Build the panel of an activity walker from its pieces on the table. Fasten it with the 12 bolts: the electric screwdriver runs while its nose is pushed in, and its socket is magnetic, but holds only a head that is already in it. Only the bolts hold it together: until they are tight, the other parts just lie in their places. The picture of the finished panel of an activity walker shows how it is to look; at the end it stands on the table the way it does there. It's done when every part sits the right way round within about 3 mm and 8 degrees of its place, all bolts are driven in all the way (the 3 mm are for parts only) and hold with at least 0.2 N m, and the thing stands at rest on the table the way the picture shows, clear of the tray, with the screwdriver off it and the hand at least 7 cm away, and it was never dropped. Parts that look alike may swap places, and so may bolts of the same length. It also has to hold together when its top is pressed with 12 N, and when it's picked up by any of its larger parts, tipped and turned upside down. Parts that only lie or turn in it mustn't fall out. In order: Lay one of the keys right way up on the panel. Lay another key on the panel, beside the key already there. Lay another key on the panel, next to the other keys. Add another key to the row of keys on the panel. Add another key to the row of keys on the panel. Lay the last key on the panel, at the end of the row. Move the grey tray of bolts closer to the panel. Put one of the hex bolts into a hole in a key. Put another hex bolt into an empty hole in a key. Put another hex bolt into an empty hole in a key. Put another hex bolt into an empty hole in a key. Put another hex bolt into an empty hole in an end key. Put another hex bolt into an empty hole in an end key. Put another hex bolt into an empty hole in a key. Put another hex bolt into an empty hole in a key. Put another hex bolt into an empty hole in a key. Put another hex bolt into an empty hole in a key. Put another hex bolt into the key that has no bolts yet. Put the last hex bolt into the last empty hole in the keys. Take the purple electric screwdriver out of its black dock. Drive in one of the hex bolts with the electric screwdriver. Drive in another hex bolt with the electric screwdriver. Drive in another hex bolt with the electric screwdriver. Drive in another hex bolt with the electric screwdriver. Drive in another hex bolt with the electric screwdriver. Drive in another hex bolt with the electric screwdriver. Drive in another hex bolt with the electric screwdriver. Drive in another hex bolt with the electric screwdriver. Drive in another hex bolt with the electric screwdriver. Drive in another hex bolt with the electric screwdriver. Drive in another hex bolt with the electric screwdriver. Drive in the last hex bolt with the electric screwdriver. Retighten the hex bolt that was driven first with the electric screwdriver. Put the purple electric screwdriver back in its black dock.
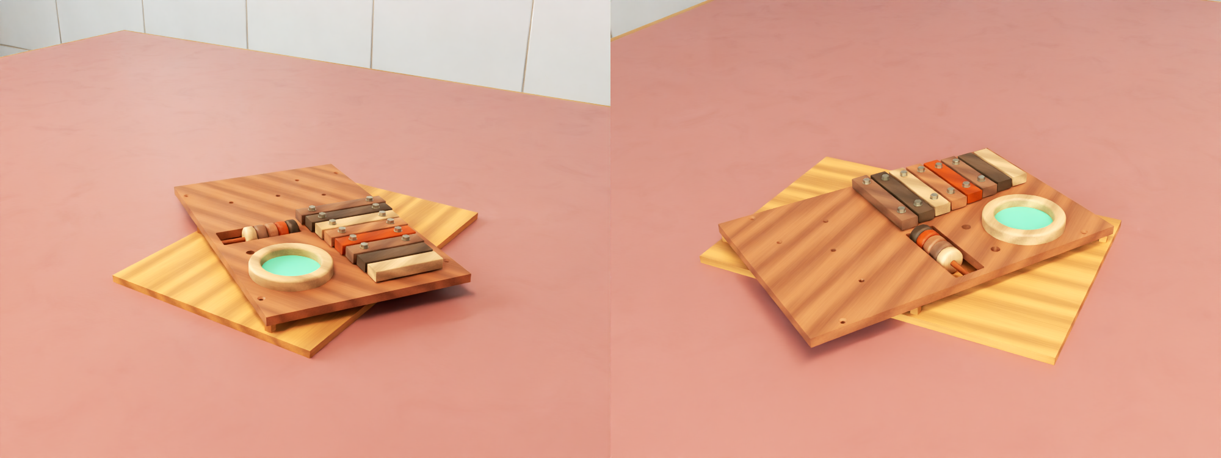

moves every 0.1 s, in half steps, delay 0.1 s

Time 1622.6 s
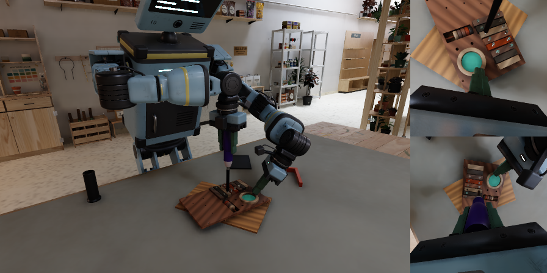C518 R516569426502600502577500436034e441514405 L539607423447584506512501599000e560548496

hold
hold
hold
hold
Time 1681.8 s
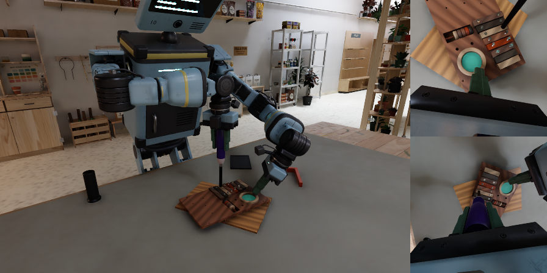C518 R511571437501600502586501450034e440515405 L539607423447584506512501599000e560548496

hold
hold
hold
hold
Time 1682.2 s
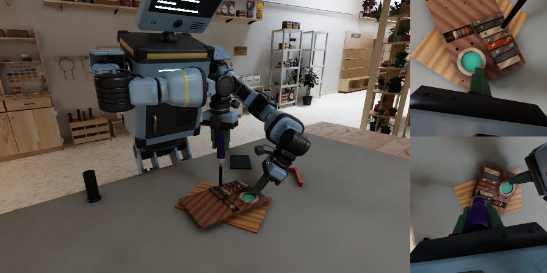C518 R511571437501600503586501450034e440515405 L539607423447584506512501599000e560548496

hold
hold
hold
hold
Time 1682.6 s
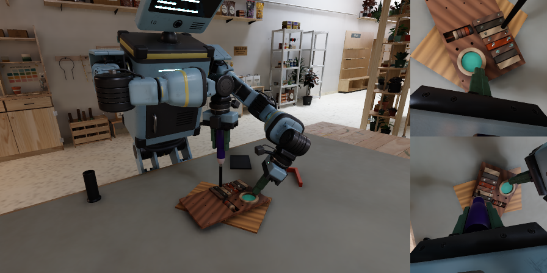C518 R511571437501600503586501450034e440515405 L539607423447584506512501599000e560548496

hold
hold
hold
hold
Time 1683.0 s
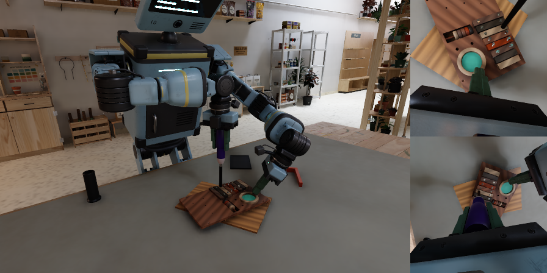C518 R511571437501600502586501450034e440515405 L539607423447584506512501599000e560548496

hold
hold
hold
R502498499
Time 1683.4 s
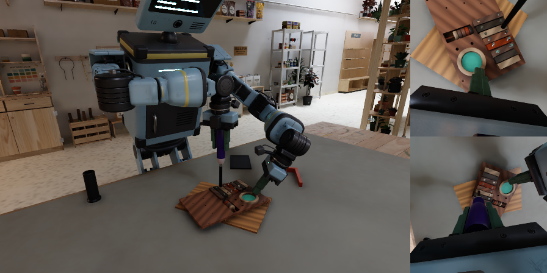C518 R511571437501600502586501450034e440515405 L539607423447584506512501599000e560548496

R502494499
R502492499
R502490499
R502490499
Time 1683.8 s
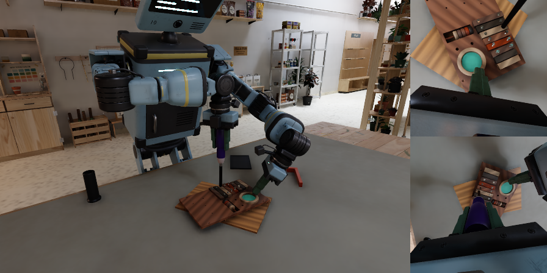C518 R511570437501600503586501450034e440515405 L539607423447584506512501599000e560548496

R502492499500502500500
R505494496500510500500
R509496495500520500500
R512496493500530500500
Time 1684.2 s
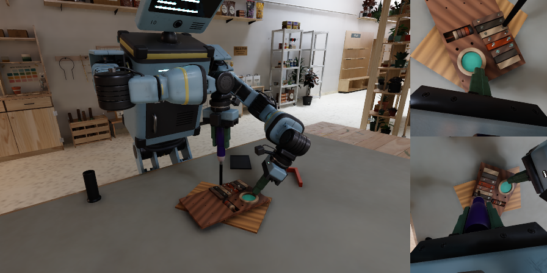C518 R512569436501600502584501445034e441514405 L539607423447584506512501599000e560548496

R512496493500534500500e507492502
R511496494500528500500
R508496497500516500500
hold
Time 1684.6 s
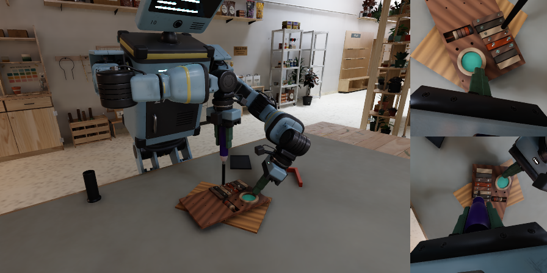C518 R514568435501600502570501428034e442513405 L539607423447584506512501599000e560548496

hold
R502500499
hold
hold
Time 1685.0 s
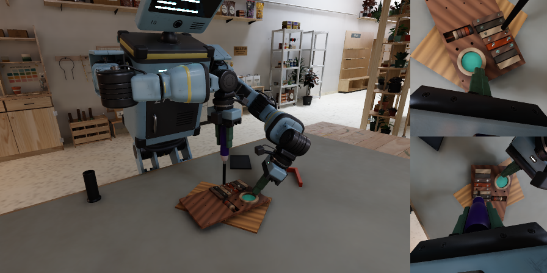C518 R514568435501600502569501428034e442513405 L539607423447584506512501599000e560548496

hold
hold
hold
hold
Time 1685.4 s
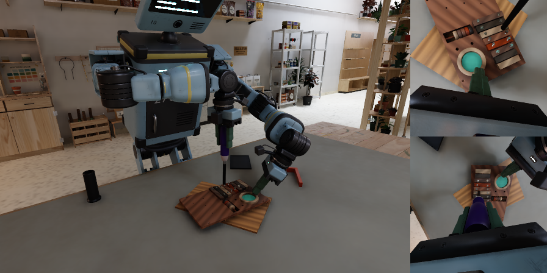C518 R514568435501600502569501428034e442513405 L539607423447584506512501599000e560548496

hold
hold
hold
hold
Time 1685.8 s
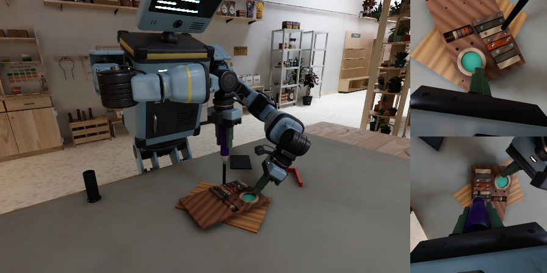C518 R514568435501600502569501428034e442513405 L539607423447584506512501599000e560548496

hold
hold
hold
hold
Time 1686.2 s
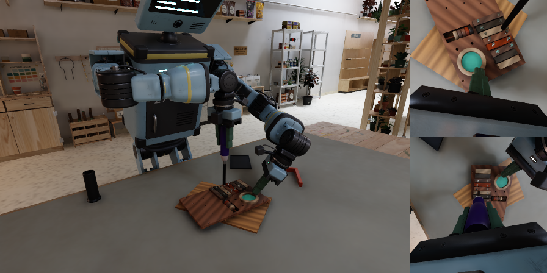C518 R514568435501600502569501428034e442513405 L539607423447584506512501599000e560548496

hold
hold
hold
hold
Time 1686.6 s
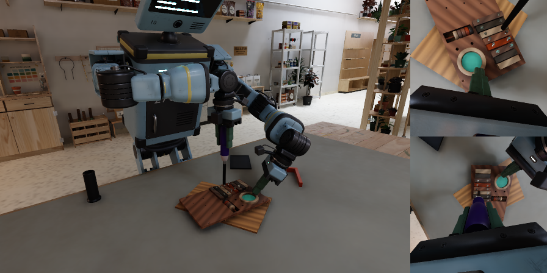C518 R514568435501600502569501428034e442513405 L539607423447584506512501599000e560548496

hold
hold
hold
hold
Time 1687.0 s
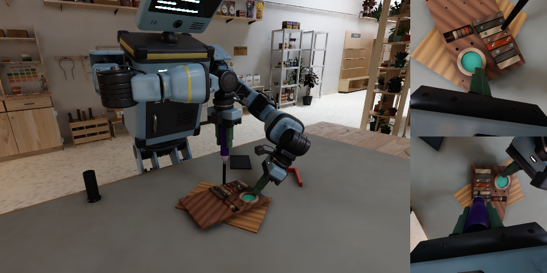C518 R514568435501600502569501428034e442513405 L539607423447584506512501599000e560548496

hold
hold
hold
hold
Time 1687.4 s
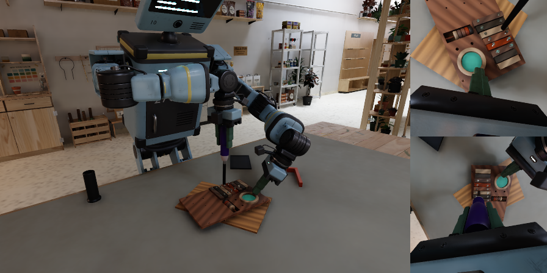C518 R514568435501600502569501428034e442513405 L539607423447584506512501599000e560548496

hold
hold
hold
hold
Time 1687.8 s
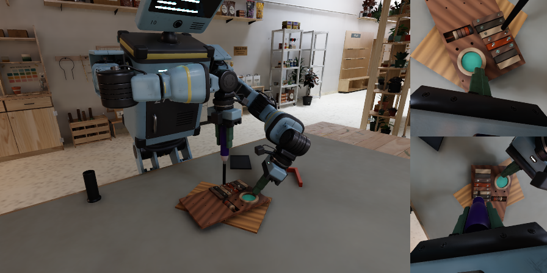C518 R514568435501600502569501428034e442513405 L539607423447584506512501599000e560548496

hold
hold
hold
hold
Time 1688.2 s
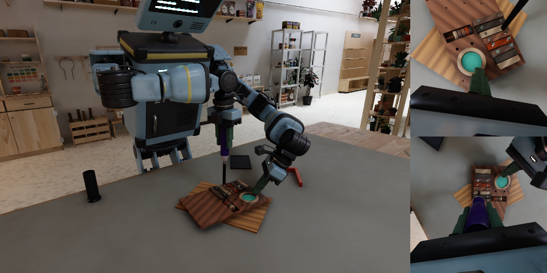C518 R514568435501600502569501428034e442513405 L539607423447584506512501599000e560548496

hold
hold
hold
hold
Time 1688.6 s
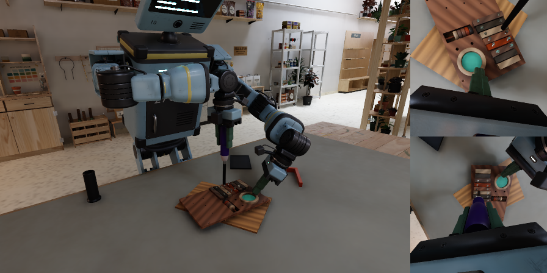C518 R514568435501600502569501428034e442513405 L539607423447584506512501599000e560548496

hold
hold
hold
hold
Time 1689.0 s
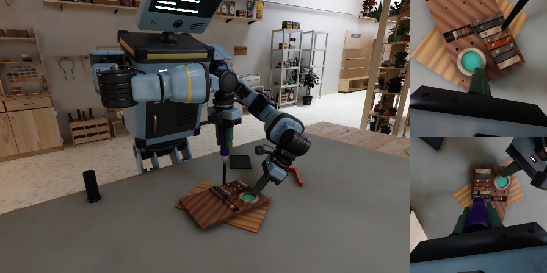C518 R514568435501600502569501428034e442513405 L539607423447584506512501599000e560548496

hold
hold
hold
hold
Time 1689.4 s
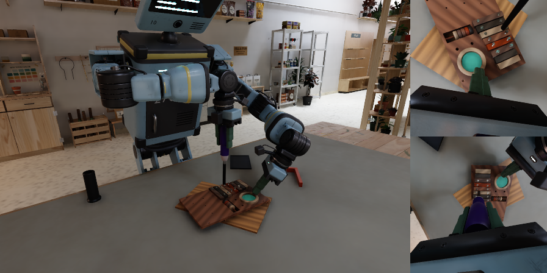C518 R514568435501600502569501428034e442513405 L539607423447584506512501599000e560548496

hold
hold
hold
hold
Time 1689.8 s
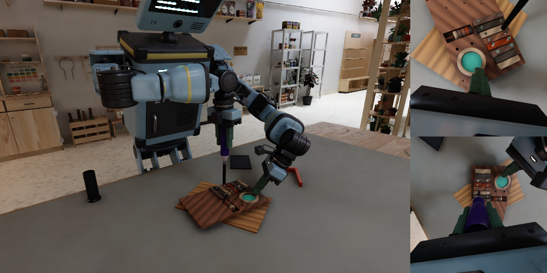C518 R514568435501600502569501428034e442513405 L539607423447584506512501599000e560548496

hold
R501500502
R502500503
R503500508
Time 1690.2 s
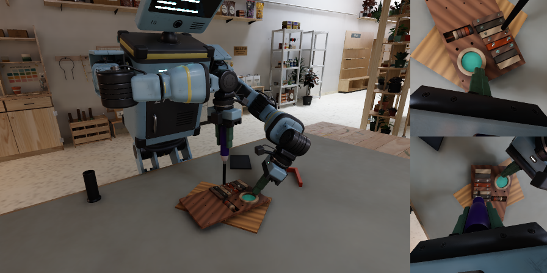C518 R514568436501600502569501428034e442513405 L539607423447584506512501599000e560548496

R504500512
R504502515
hold
R501502502
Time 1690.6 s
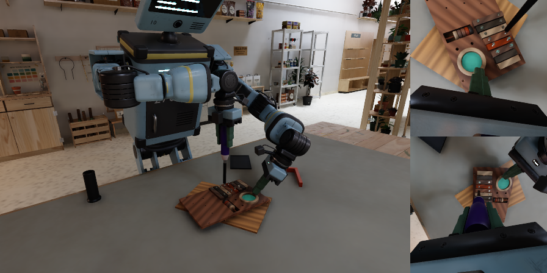C518 R515568438501600502569501428034e444513406 L539607423447584506512501599000e560548496

R502502499
R502502499
R502502499
hold
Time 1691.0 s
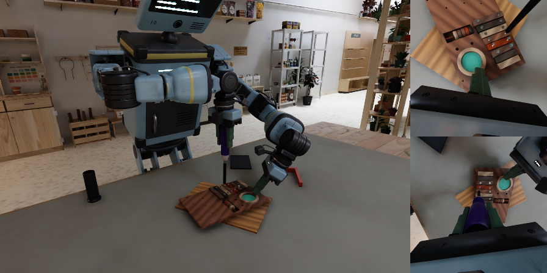C518 R515569438501600502569501428034e444514406 L539607423447584506512501599000e560548496

hold
hold
hold
hold
